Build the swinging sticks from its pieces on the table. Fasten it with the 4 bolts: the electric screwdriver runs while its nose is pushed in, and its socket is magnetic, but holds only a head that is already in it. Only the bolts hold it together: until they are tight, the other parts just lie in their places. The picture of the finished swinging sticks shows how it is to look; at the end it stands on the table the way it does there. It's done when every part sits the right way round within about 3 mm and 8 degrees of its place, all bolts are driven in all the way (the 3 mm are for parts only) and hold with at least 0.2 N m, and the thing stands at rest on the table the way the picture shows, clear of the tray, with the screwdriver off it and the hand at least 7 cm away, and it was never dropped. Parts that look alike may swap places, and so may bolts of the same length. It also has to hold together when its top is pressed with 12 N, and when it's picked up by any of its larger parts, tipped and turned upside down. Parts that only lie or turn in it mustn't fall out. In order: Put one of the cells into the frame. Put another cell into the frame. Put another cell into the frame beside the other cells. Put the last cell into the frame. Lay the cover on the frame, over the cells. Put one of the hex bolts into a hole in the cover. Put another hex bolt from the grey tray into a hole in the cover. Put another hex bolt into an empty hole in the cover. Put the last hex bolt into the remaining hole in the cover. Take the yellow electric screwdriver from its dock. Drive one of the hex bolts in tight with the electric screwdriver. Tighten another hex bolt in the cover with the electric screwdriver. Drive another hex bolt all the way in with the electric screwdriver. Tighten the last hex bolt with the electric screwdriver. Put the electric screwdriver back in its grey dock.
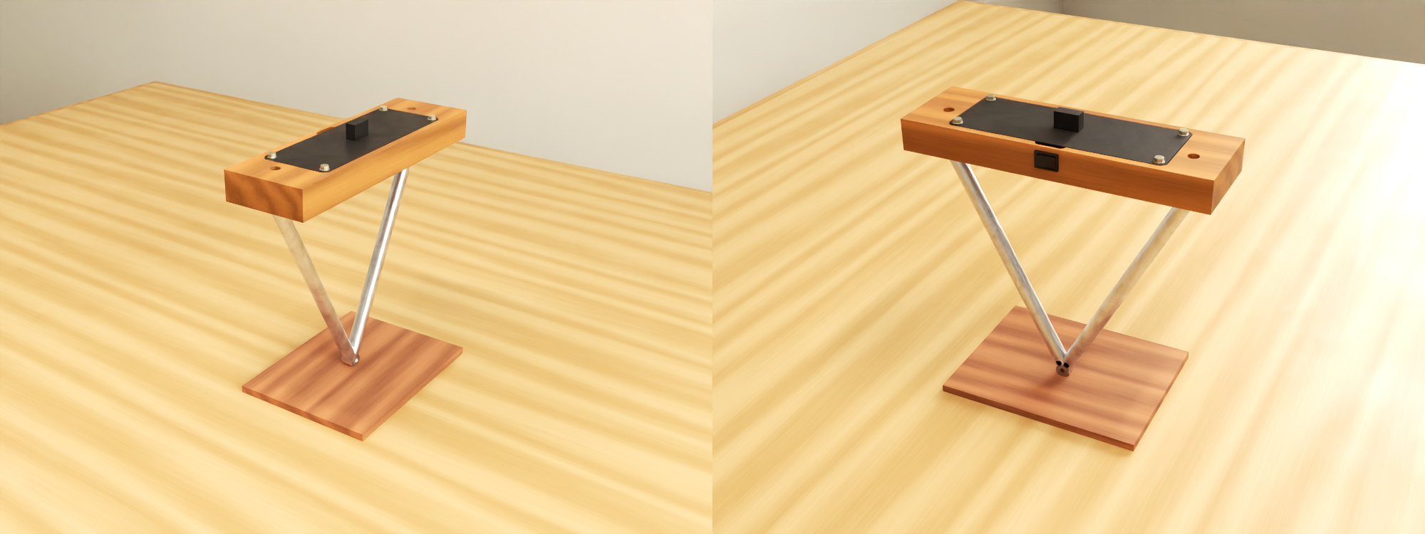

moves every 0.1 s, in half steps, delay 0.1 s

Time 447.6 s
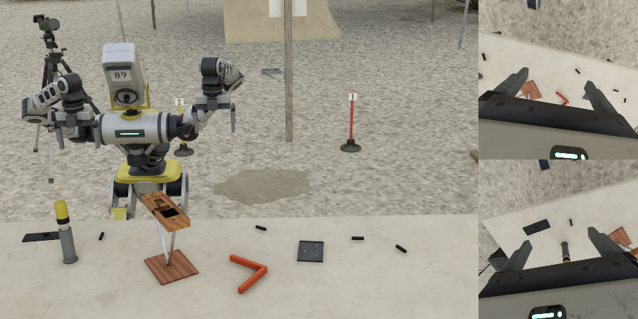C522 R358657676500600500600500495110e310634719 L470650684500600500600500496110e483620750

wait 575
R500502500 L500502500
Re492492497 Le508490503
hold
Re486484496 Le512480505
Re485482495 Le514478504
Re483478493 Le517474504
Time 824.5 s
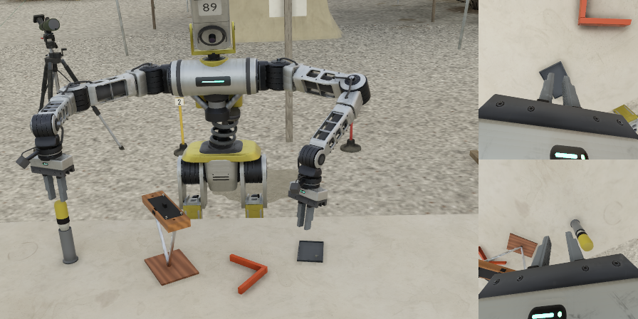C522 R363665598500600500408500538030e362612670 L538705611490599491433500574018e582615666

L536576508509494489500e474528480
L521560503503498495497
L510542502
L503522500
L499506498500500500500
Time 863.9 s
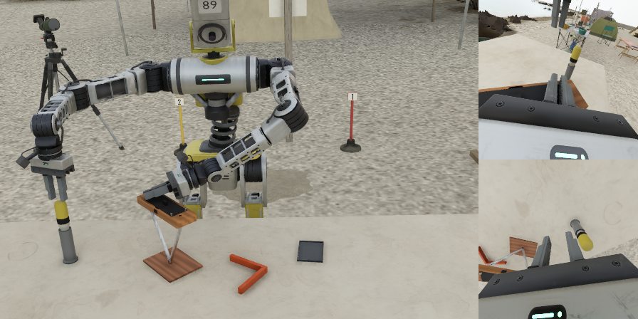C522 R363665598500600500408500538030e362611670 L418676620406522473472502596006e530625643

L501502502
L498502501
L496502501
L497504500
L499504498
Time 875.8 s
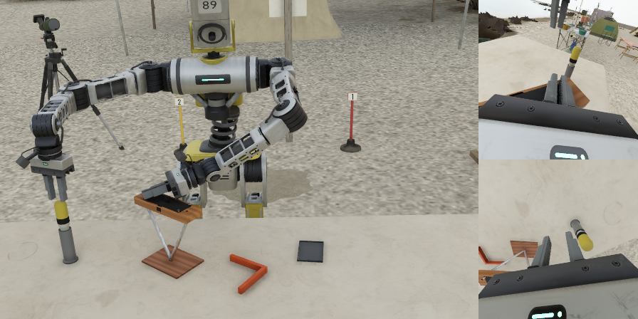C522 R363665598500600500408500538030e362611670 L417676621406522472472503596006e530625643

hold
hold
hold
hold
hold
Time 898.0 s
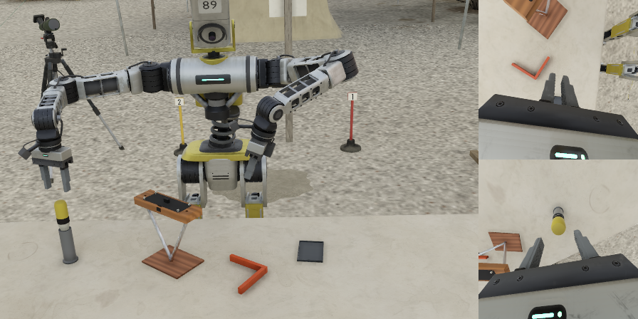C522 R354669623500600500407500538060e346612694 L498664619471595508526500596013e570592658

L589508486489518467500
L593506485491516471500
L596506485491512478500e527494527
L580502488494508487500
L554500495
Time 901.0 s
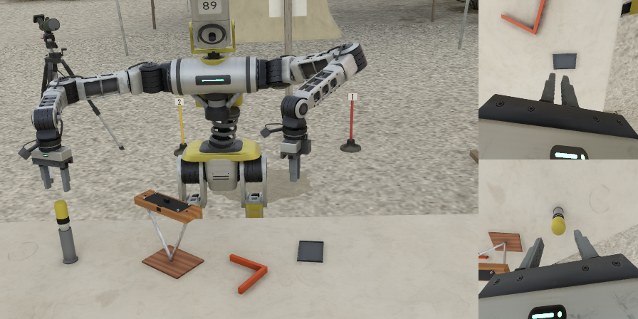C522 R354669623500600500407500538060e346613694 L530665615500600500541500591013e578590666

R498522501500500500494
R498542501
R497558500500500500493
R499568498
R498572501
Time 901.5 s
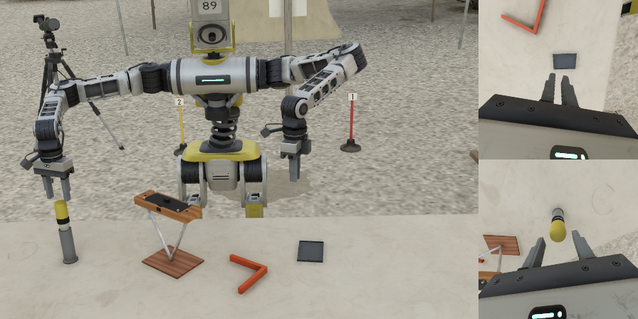C522 R354679623500600500407500538053e347615694 L530665615500600500541500591013e578590666

R498572501e505514493
R498568501 Le503506500
R501556502
R501542502
R502522499
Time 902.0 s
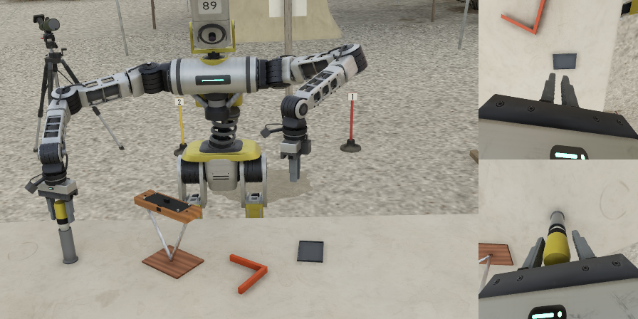C522 R354696623500600500407500538053e348620692 L530666615500600500541500591013e578591666

hold
hold
R500498500500500500460
R500498500500500500460
R500500500500500500460
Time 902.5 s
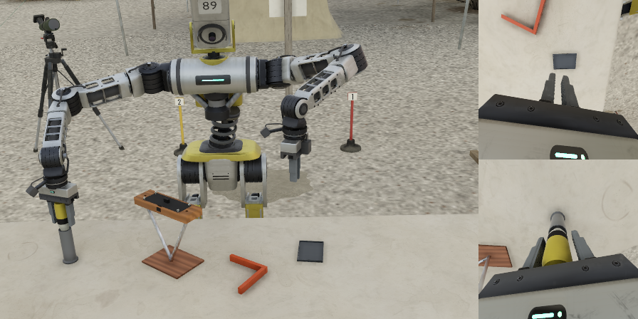C522 R354698623500600500407500538038e348621692 L530665615500600500541500591013e578591666

R497500500500500500490
R497500500500500500490
R498500501500500500490
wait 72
L496498501
L484498503
L464496508501498502500
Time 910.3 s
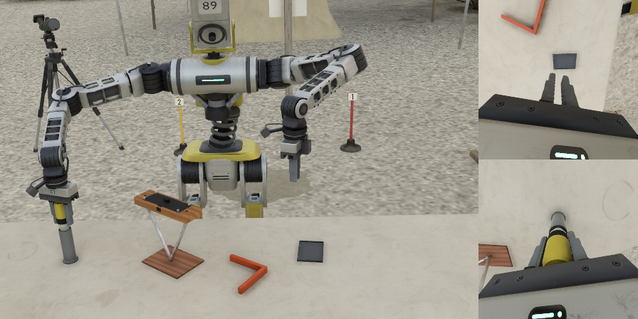C522 R354698623500600500407500538038e348621692 L530665615500600500541500591013e578591666

L434492513504494507500
L414490517506490516503
L411490517508486525500
L417492517511484530497
L420494518512482532500e494512490
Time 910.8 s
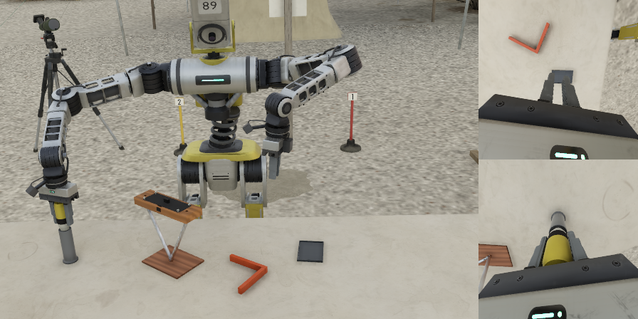C522 R354698623500600500407500538038e348621692 L511663619486599505533500594016e572592660

L421494516511482533497
L420492515509482535500
L420494512508482533497
L420494509506482534500
L420496509503482534500e495520491
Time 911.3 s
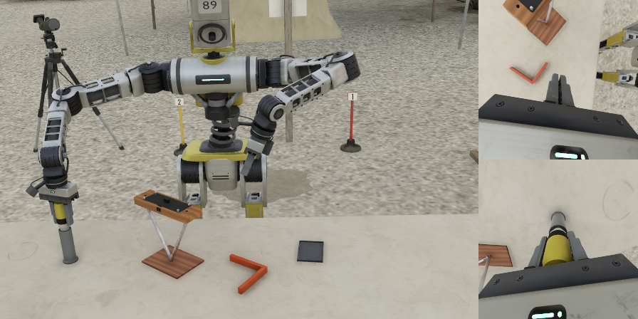C522 R354698623500600500407500538038e348621692 L491662622459591508519500598003e571595658

L420496506503482534500
L420498506503482534497
L422500508502482536500
L423502506501482534500
L422502505499482533500
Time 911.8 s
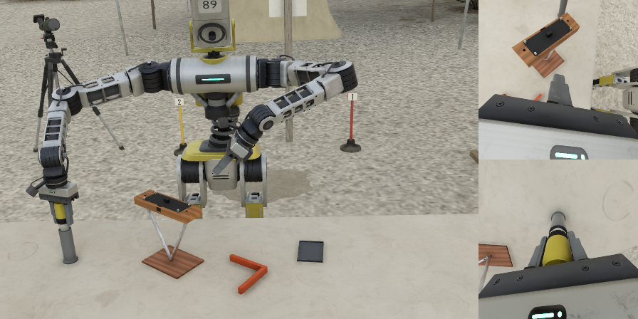C522 R354698623500600500407500538038e348620692 L470661624432573502502500600000e569602655

L422504502498482534500e472516480
L423506504496480535500
L425508502495480534500
L423514504495482534500
L425520499494484532500
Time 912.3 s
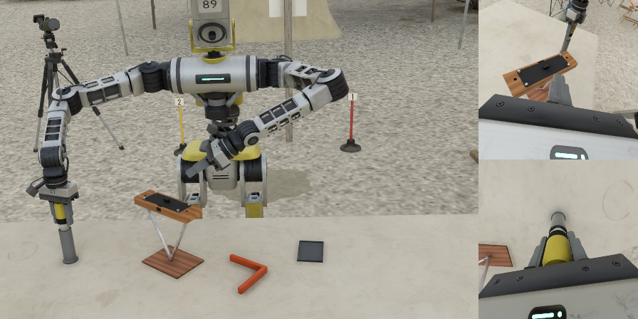C522 R354698623500600500407500538038e348620692 L449662624414549487485499599000e560605649

L429528496493486525500
L437532495495490515500
L454530496
L475522496500498503500
L490512498e485506498
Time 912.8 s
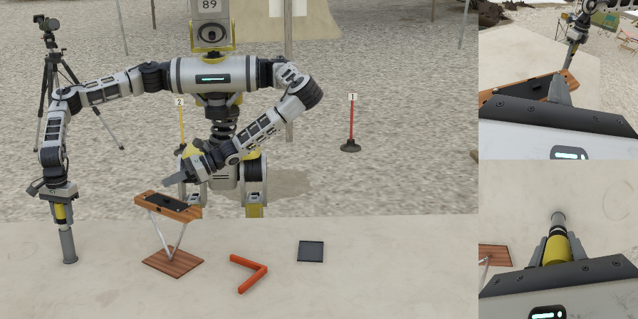C522 R354698623500600500407501538038e348620692 L431670623408531476475500597000e539610643

hold
hold
L502500499
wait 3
R498498501
R500486500
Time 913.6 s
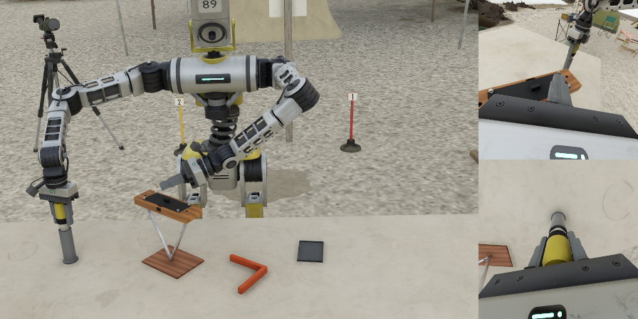C522 R354698623500600500407500538038e348620692 L431671623408531476475499597000e538610642

R500466500
R500436500
R500412500
R497396500
R497390500
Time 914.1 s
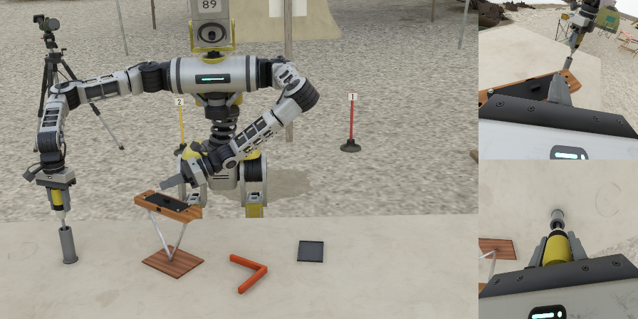C522 R353683623500600500407500538038e347617694 L431671623408531476475499597000e538610642

R506390498
R520394496
R543402491
R567414489
R585432484
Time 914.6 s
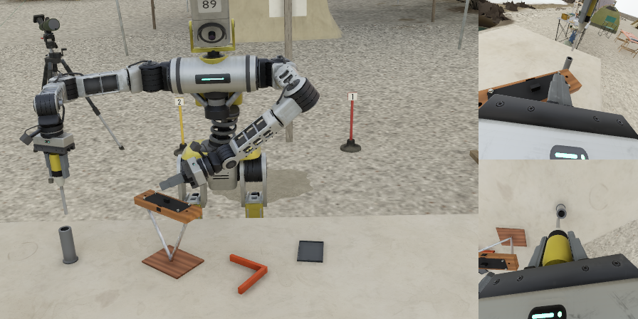C522 R359656622500600500407500538038e347610694 L431671623408531476475499597000e538610642

R596446482
R602456482e526478453
R602462482
R603466484
R606470484
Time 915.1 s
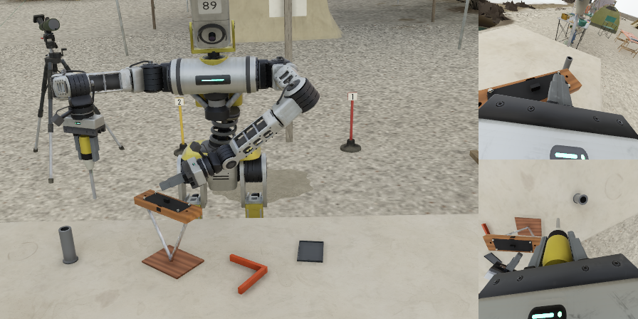C522 R388643618500600500407500538038e355604679 L431671623408531476475499597000e538610642

R609476484
R610480483
R610482483
R610484483
R609490484
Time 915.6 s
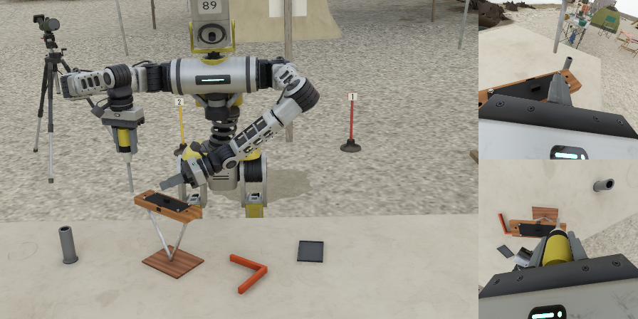C522 R414638614500600500407500538038e366601667 L431671623408531476475499597000e538610642

R609494484
R610498483
R607504483
R596512485
R580516488
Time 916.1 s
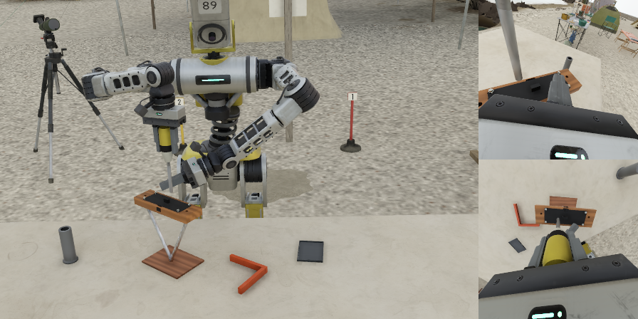C522 R446638609500600500407500538038e390599653 L431671623408531476475499597000e538610642

R553518493
R529516496
R511510498
hold
hold
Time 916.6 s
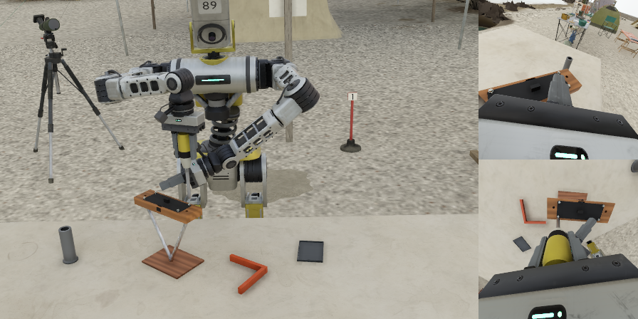C522 R454642608500600500407500538038e397601651 L431671623408531476475499597000e538610642

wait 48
L500502500
L500512500499500498500
L498522501
L498524501
L498522501
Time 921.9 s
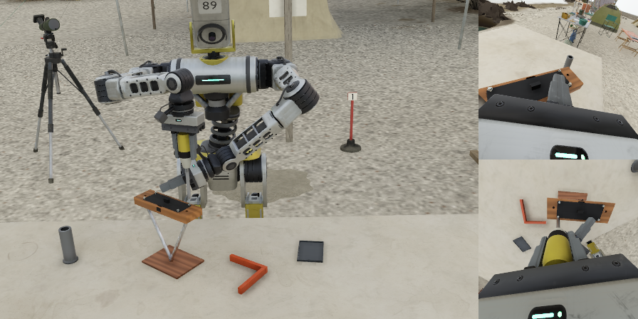C522 R454642608500600500407500538038e397601651 L431674623408531476475500597000e538613642

L500518500
L501516502
L501512502
L501512502499500498500
hold
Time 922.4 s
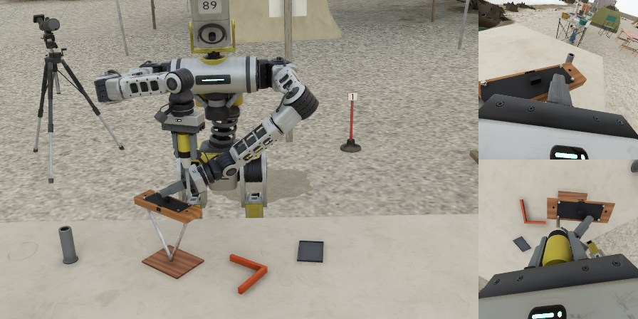C522 R454642608500600500407500538038e397601651 L430677623408530476475500597000e538616642

L501510502
hold
hold
hold
hold
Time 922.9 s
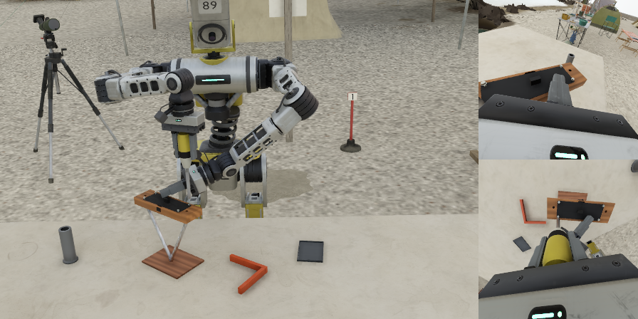C522 R454642608500600500407500538038e397601651 L430677623408529475474501597000e537616642

hold
hold
hold
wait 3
Le551580522
hold
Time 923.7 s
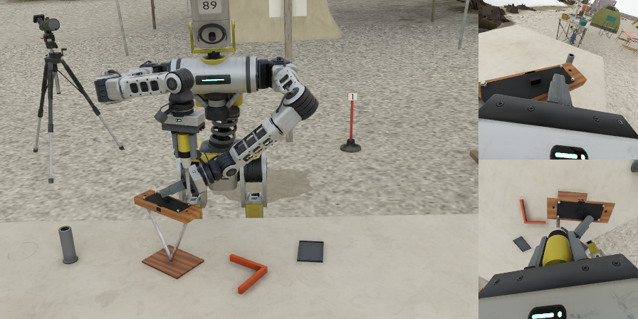C522 R454642608500600500407500538038e397601651 L430677623408530475474501597000e537616642

hold
hold
hold
hold
hold
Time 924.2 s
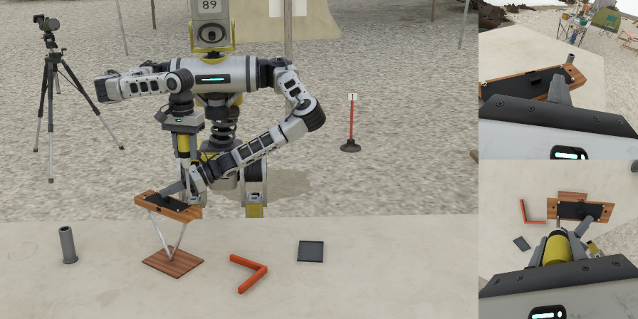C522 R454642608500600500407500538038e396601650 L430677623408530475474501597000e544626645

L501508502
L501510502
hold
hold
hold
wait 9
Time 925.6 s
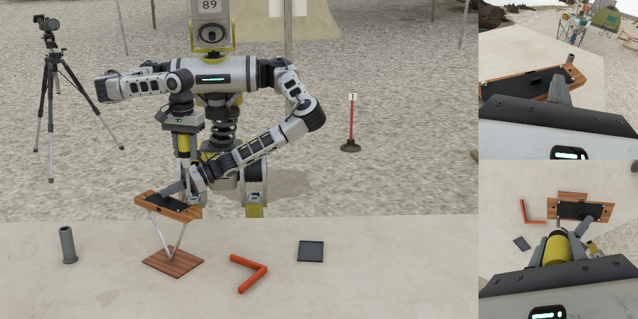C522 R454642608500600500407500538038e396600650 L430677623408530475474501597000e544626645

hold
hold
hold
hold
hold
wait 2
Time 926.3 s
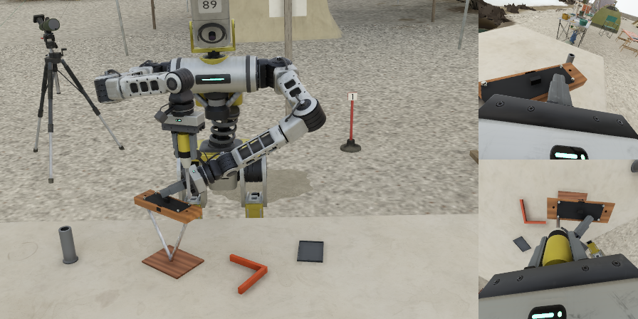C522 R454642608500600500407500538038e396600650 L430677623408530475474501597000e544626645

hold
hold
hold
hold
hold
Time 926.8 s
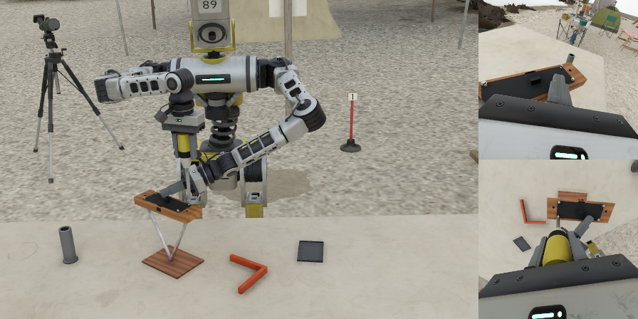C522 R454642608500600500407500538038e396600650 L430677623408530475474501597000e544626645

hold
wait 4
R497504497
R498510494
R498512494
R500512497
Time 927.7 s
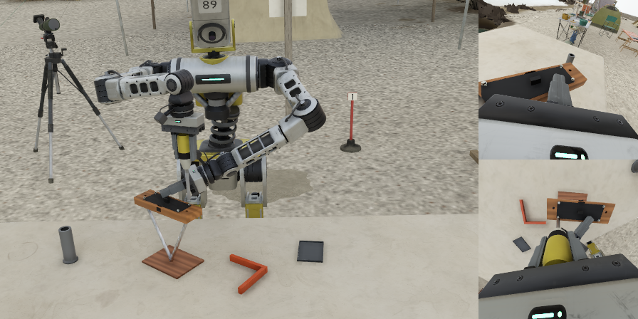C522 R453643608500600500407500538038e396601650 L430677623408530475474501597000e544626645

R500512500
R500512500
R500512500
R500512500
R500514500
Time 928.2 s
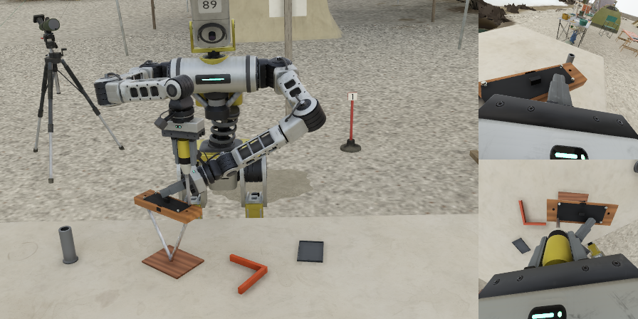C522 R453646608500600500407500538038e396603650 L430677623408530475474501597000e544626645

R500514500501500502500
hold
hold
R497510497
hold
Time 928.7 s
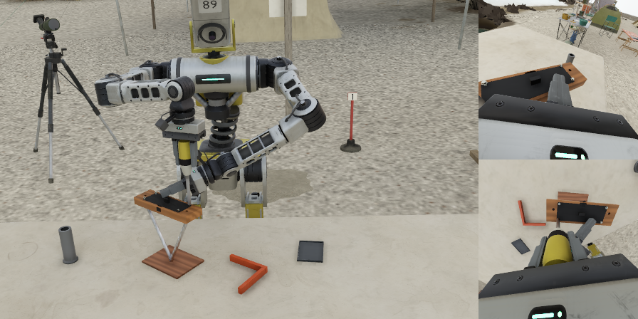C522 R454647608499600500407500538038e396603650 L430677623408530475474501597000e544626645

R499510498500500500500
R497512500
hold
hold
R499510498
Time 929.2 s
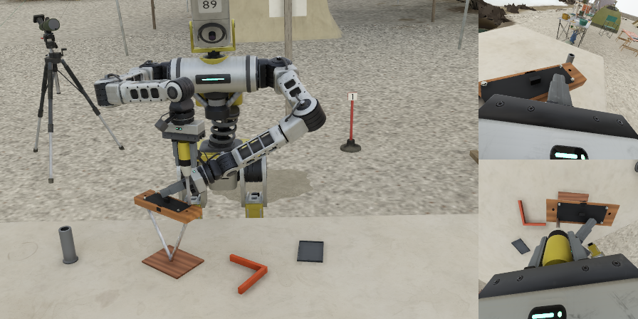C522 R453648608500600499407500538038e396603650 L430677623408530475474501597000e544626645

R499512498
hold
R499512498
hold
R499512498
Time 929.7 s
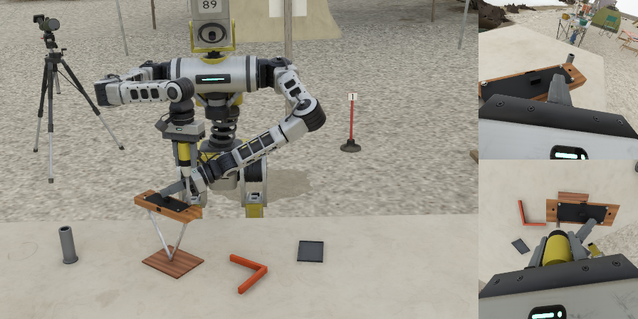C522 R453648608500600500407500538038e396604650 L430677623408530475474501597000e544626645

hold
R499512498
hold
R499514498
hold
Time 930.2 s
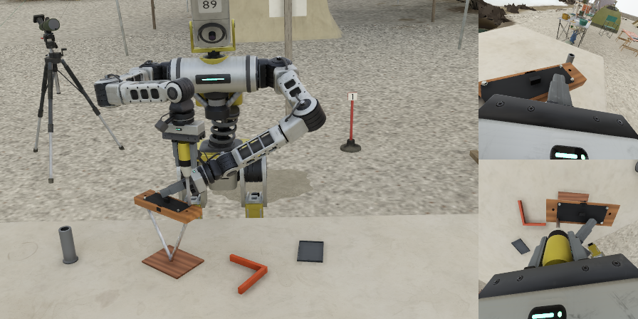C522 R453648608500600500407500538038e396604650 L430677623408530475474501597000e544626645

hold
R499512498
hold
R499512498
hold
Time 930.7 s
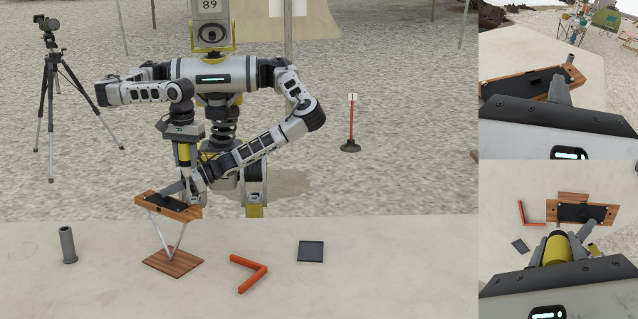C522 R453648608500600500407500538038e396604650 L430677623408530475474501597000e544626645

R499514498
hold
R499512498
hold
R499512498
